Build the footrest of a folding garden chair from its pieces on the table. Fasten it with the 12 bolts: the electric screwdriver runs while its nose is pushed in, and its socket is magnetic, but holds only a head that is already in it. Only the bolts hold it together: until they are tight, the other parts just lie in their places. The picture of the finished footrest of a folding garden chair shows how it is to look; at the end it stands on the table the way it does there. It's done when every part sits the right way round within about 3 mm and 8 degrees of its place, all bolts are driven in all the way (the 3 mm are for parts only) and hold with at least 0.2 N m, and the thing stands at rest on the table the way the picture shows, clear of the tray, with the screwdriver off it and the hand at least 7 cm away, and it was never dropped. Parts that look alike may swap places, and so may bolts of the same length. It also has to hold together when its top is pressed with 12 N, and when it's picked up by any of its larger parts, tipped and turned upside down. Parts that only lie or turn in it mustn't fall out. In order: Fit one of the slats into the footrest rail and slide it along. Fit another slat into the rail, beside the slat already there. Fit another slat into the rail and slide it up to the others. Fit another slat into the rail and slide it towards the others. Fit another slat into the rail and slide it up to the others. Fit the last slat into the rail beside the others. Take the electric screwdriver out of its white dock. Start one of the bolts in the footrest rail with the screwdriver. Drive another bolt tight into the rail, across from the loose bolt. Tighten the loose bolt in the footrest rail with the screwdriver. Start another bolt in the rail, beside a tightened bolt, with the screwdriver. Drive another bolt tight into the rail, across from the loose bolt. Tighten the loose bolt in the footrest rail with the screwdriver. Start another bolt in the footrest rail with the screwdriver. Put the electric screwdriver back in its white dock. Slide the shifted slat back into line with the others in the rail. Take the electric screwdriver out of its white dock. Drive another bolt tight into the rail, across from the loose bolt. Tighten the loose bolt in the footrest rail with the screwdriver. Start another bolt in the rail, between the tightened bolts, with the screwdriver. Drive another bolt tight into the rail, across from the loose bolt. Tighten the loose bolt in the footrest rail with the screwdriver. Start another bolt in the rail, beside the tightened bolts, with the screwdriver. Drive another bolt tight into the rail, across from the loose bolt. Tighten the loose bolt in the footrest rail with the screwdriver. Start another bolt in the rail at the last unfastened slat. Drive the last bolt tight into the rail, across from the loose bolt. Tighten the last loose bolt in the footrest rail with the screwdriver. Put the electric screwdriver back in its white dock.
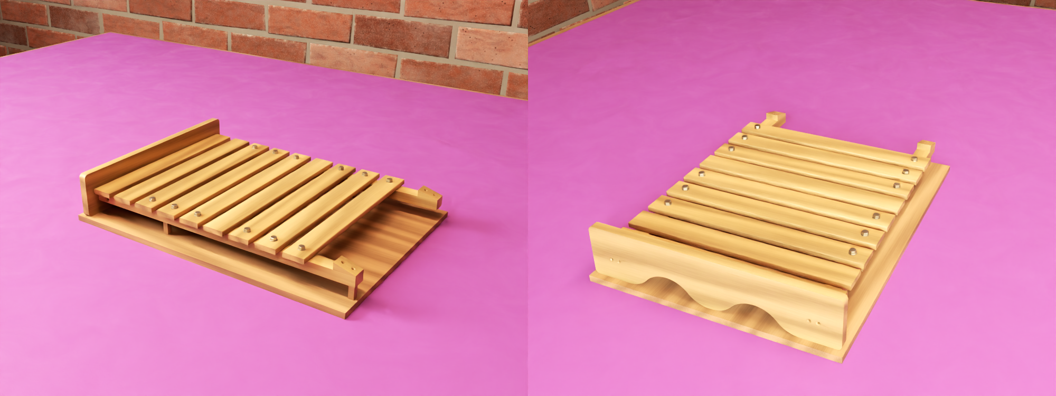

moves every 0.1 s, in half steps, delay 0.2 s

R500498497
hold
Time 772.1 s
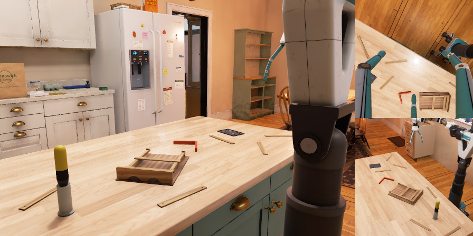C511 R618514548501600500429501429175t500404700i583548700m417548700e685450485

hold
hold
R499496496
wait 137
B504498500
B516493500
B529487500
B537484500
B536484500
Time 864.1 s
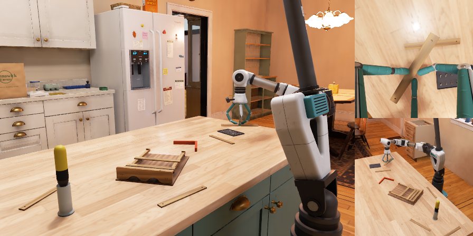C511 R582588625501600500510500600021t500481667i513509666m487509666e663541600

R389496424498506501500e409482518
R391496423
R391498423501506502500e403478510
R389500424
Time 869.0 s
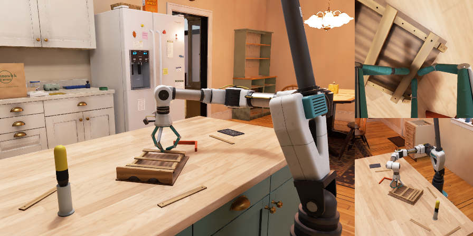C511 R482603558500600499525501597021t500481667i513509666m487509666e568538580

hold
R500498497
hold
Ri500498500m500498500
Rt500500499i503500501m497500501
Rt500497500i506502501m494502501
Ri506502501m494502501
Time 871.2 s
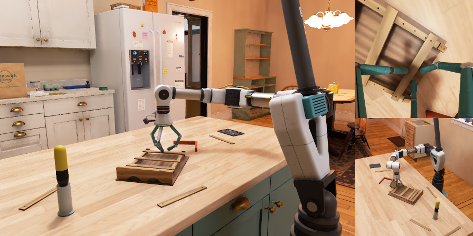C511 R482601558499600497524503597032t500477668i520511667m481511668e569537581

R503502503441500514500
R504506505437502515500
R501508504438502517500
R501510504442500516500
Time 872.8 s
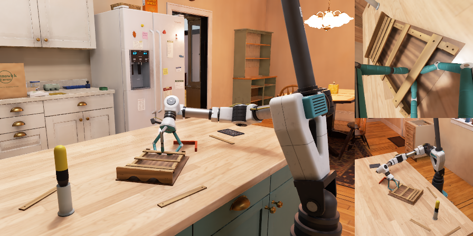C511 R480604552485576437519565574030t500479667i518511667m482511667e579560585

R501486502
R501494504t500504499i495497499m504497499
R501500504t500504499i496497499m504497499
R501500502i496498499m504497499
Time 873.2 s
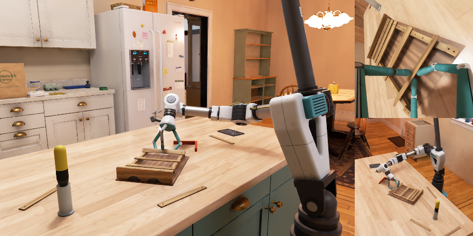C511 R480601552485576437519565574013t500487664i511507664m489506664e579559585

Rt500504500i497498500m503498500
Ri497498500m503498500
Rt500504500
Rt500505499i497498499m503497499
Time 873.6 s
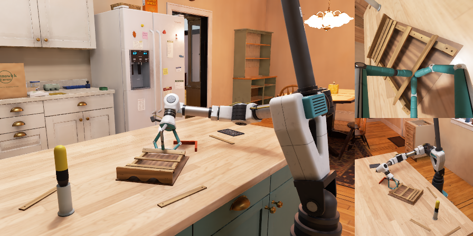C511 R480602553485576437519565574005t500490665i507504664m493504664e579559585

Rt500504500i498498500m502498500
R502494499502500499500t500502500i500499500m501498500
R501486502504500499500i500498500
R501482502515500495500
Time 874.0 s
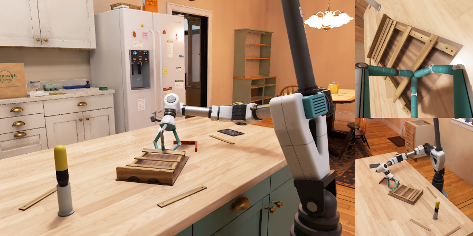C511 R480602553485576437519565574003t500491666i506505665m494505666e579559585

R500482500530500492500t500504499i498498500m502498499
R500484497546500489500
R499486496556500486500m502497499
R499490498564500485500
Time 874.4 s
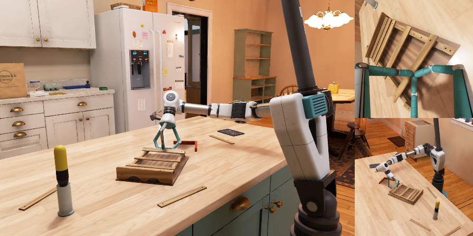C511 R480600554487583445521556580003t500491666i506505666m494505666e577553586

R500492500565500483500
R501494502568500484500
R503492503568500484500
R503494500568500484500
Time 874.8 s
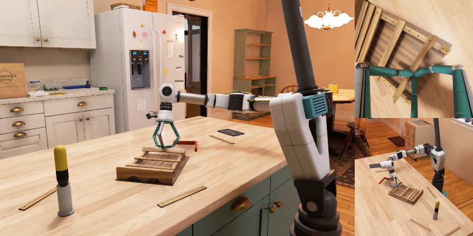C511 R481600556495597478524523594003t500492667i506505666m494505667e571540583

R503496500566500485500
R502498499563500485500
R500498500561500485500
R500500500552500487500
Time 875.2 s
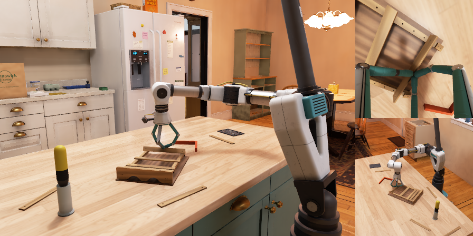C511 R482600560505599516524483596003t500492667i506505667m494505667e562530574

R500502500537500491500
R503504500522500494500
R503508500
R502512499t500502499i499497498m501497498
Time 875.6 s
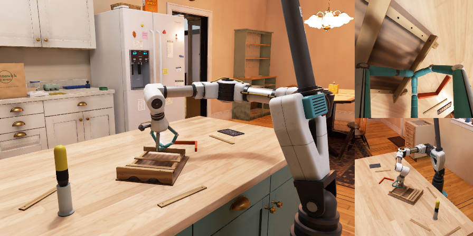C511 R482599562511590543522456587003t500492666i506505667m494505667e555526566

Rt500499500i502499499m498499499
R499510493500500500500t500494502i506501501m494501501
R499508490t500492502i508502502m492502502
R497506487t500493502i508502503m492502503
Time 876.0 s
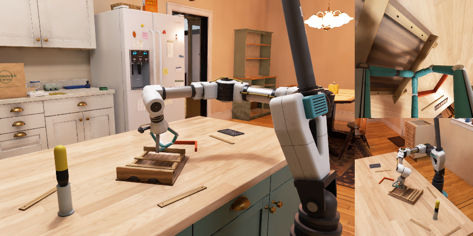C511 R482600562512589545522453586004t500492665i506506665m494506665e555527565

R498496486t500495501i505502501m495502501
R498492486t500496500i504502500m496502500
R498492489t500496500i503502500m497502500
R499492493496500501500t500497500i503502500m497502500
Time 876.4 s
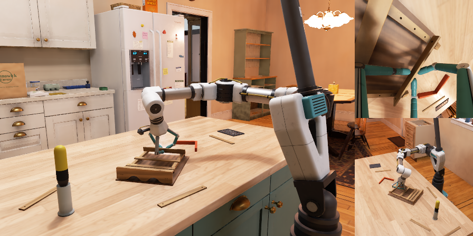C511 R482601560512589545522453586022t500482668i515509668m485509668e554527564

R500492497487500503500t500498500i502501500
R503492500474500507500t500498500i502501500m498501500
R504494505458500510500
R502494506448500513500t500498500i502501500m498501500
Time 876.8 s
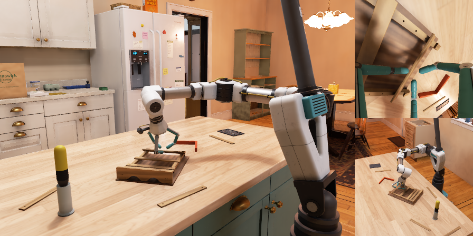C511 R482600559511590541522457588030t500479668i518511668m482511668e556527567

R502494509444500514500
R501494507451500513500
R501494504462500511500t500499500
R501496502475500508500
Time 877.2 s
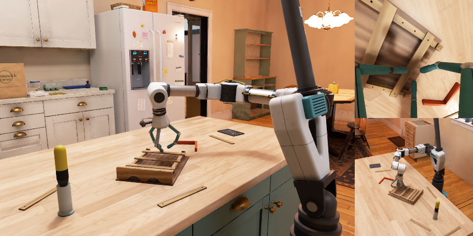C511 R482600559504599514524486596035t500476668i520512668m480512668e564532577

hold
hold
hold
hold
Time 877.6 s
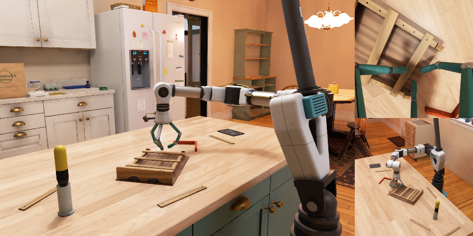C511 R481600558500600500525500597035t500475668i521512668m479512668e568535580

hold
hold
hold
hold
hold
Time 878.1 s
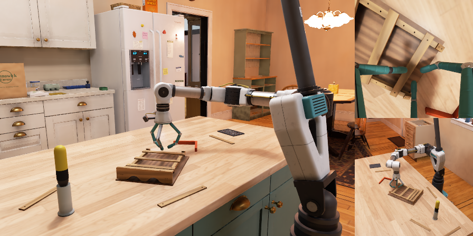C511 R481600558500600499525501597035t500475668i521512668m479512668e568535580

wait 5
R499504493499502498500
R500510487
R500516484
R500516487500502500500
R499514490
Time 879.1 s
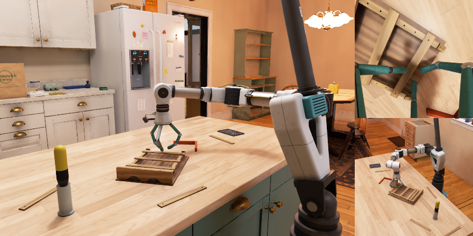C511 R481601557500600499525501597035t500475668i521512668m479512668e567536580

R500512494
R500508494
hold
hold
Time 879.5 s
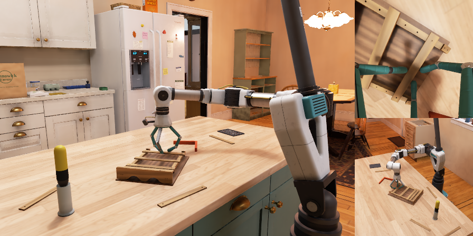C511 R481604556500600499526501597035t500475668i521512668m479512668e567537580

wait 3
Rt500502500i499499500m501499500
Rt500505500i495497500m505497500
Rt500505500
Rt500505500i495497500m505497500
Rt500503498i497498498m503498498
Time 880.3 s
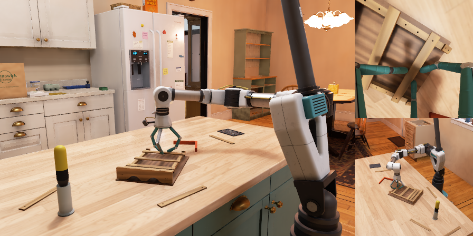C511 R481604556500600499526501597028t500479668i518510668m482510668e567537580

Rt500504498i496497497m505497497
Rm504497497
Ri498497499m502497499
Rt500505498
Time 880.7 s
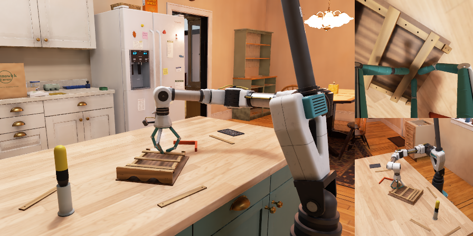C511 R481604556500600499526501597022t500481667i514509667m486509667e567537580

Rm500497500
hold
hold
hold
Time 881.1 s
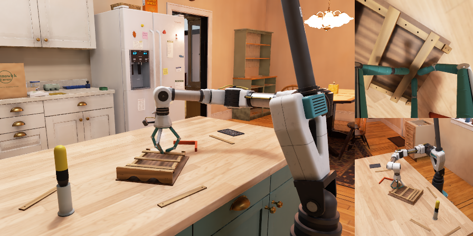C511 R481604556500600499526501597021t500481667i513509667m487509667e567537580

hold
Ri500497500
Rm499497500
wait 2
R502496499i500496499
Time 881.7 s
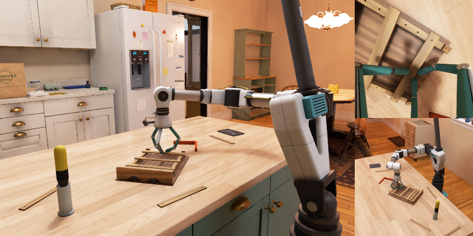C511 R481604556500600499526501597021t500481667i513509667m487509667e567537580

R500488497
R499480496
R498476489
R495478476t500506497
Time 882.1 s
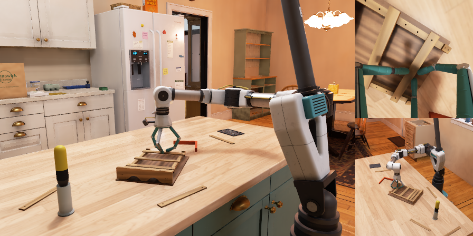C511 R481603556500600499526501597021t500481668i513509667m487509667e567537580

R489488451
R484496429
R479500415502498499500
R478500410
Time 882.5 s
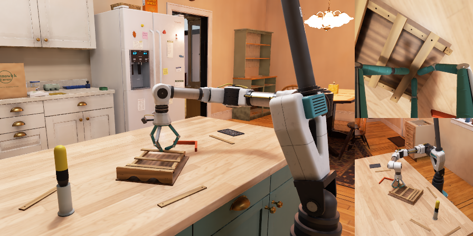C511 R480601550500600499526501597021t500481668i513509667m487509667e564536577

R478500408
R478500408
R478500408501498502500
R479500412
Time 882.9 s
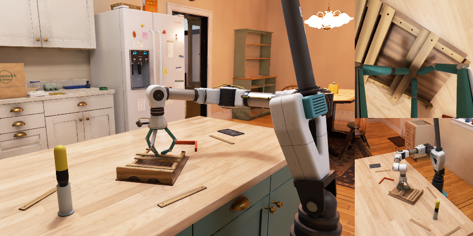C511 R476601535501600499525500597021t500481668i513509667m487509667e557536569

R483500425
R487504442
R491506465
R496510483498500501500
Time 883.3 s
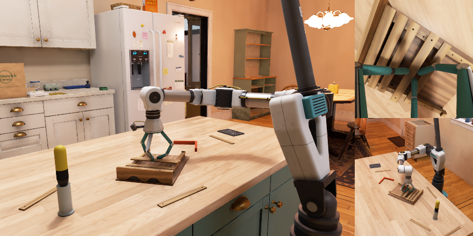C511 R473601522500600500524500597021t500481668i513509667m487509667e552535562

R499512493
R500512497
hold
hold
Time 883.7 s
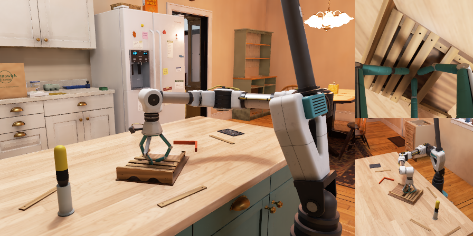C511 R472604520500600499524501597021t500481668i513509667m487509667e551537561

hold
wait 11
Rt500504498i500498500m499498500
Rt500501500i500499500m500499500
Rt500499500i501500500m499500500
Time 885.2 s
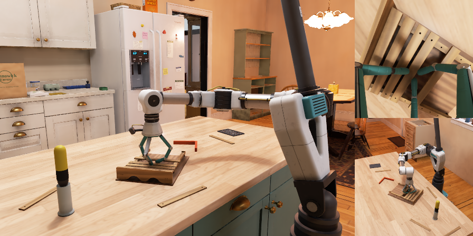C511 R472604520500600499524501597021t500481667i513509667m487509667e551537561

hold
hold
hold
R502494496t500498500i501501500m499501500
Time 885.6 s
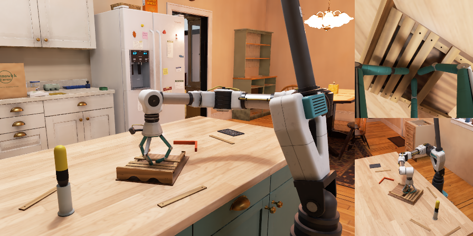C511 R472604520500600499524501597022t500480667i514509667m486509667e551537561

R500492497
R500488497t500498500i503502500m497502500
R500482497t500500501i503501500m496502500
R500476497t500499500i504502500m496502500
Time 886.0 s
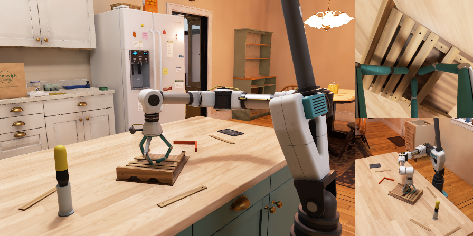C511 R472603520500600499524501597026t500478667i515510667m485510667e551537561

R500474497i503501500m497501500
R500476497
R500484497
hold
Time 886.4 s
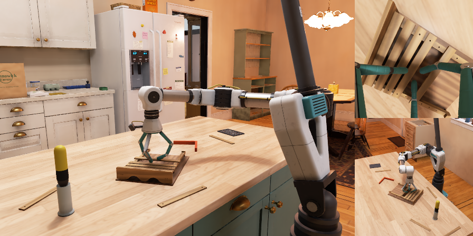C511 R472599520500600499524501597033t500477667i519512667m481512667e551535561

hold
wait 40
R502496499
R504484505
R512468514502502499500
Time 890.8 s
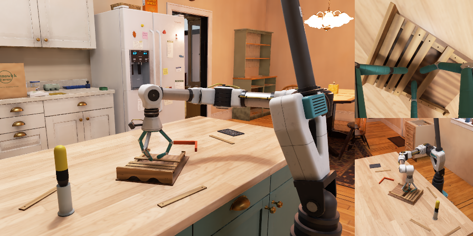C511 R472599520500600499524501597033t500477667i520512667m481512667e551534561

R532464541502506499500
R555470566500512500500
R572482589500516500500
R578490596500518500500i501500500m499500500
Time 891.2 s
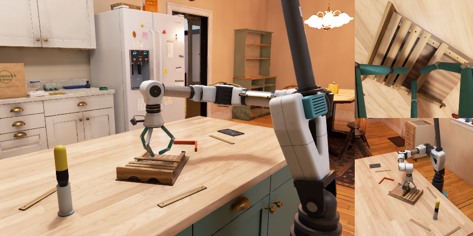C511 R475594524500600500526500597033t500477667i520512667m481512667e552532563

R579494598499520498500
R578496596499520498500t500499500
R579498598500520497500
R579498598500520497500
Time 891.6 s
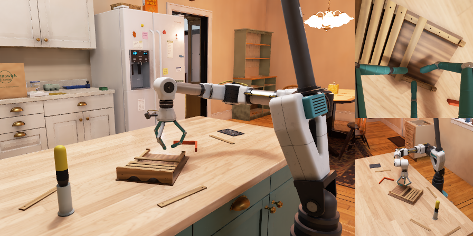C511 R488593540499600499536501593034t500477667i520512667m480512667e565532578

R579498598502522499500
R579498598502522499500t500499500i501501500m499501500
R579500598500522500500
R579500598499522498500m499500500
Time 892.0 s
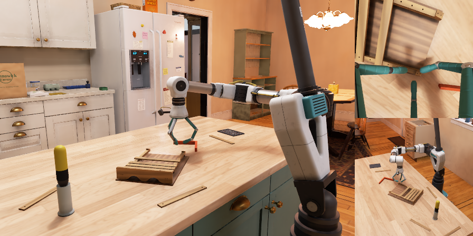C511 R501593557500600499547501588035t500476667i520512667m480512667e580533590

R579498598499522498500
R579496598500522497500
R579498598502522499500
R581498597502522499500
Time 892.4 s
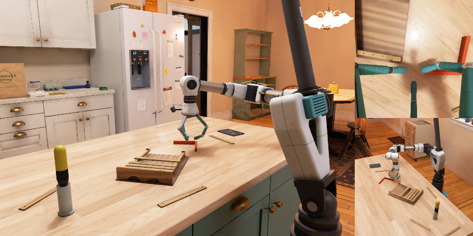C511 R514593574500600499558501581037t500475667i521513667m479512667e597534598

R579498598502520499500
R581498599502520499500
R581496599502522499500
R582496598500522500500
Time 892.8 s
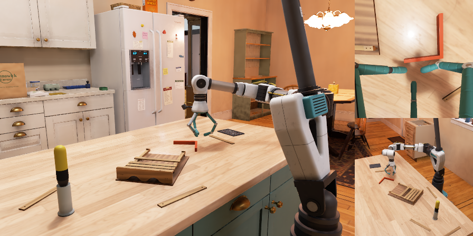C511 R530593593500600499569501572037t500475667i521513667m478512667e616535604

R581496597500522500500
R580502595500522500500
R574510592502520499500
R569518589502520499500
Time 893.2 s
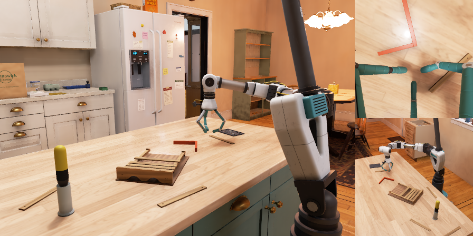C511 R542593608499600499577501564037t500475667i521513667m478512667e628535605

R562526581502516499500
R556532574502512499500
R552540566502510499500
R546544563500508500500
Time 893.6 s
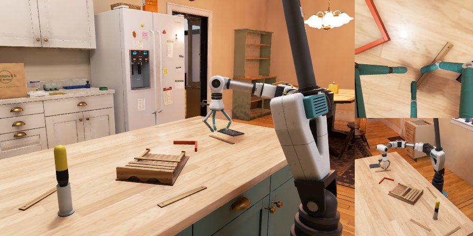C511 R553597623500600499583501555037t500475667i521513667m478512667e638537605

R540542553500506500500
R531532539501504502500
R518520521503504500500
R509508508
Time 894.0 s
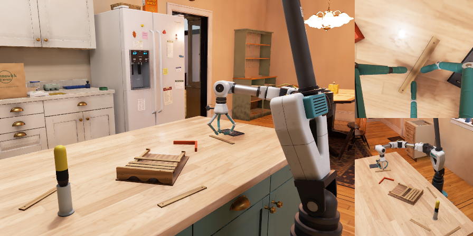C511 R561604634500600498586501552037t500475667i521513667m478512667e644539604

hold
hold
hold
hold
hold
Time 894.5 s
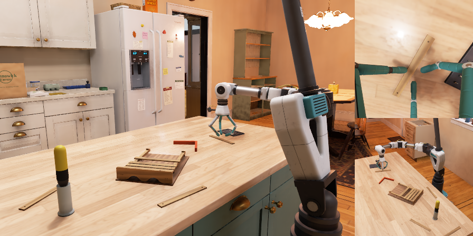C511 R562606636500600499586500550037t500475667i521513667m478512667e645540604

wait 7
R502502496
R502506496
R503510495
R502510496
R502510496500498500500
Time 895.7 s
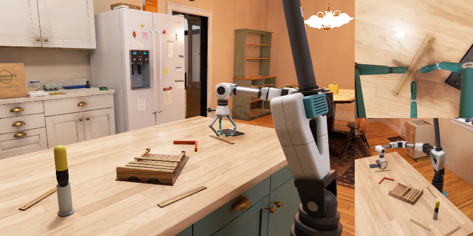C511 R563607636500600499586500550037t500475667i521513667m478512667e645540604

R502510496
R502510496
R500510497
R500510497
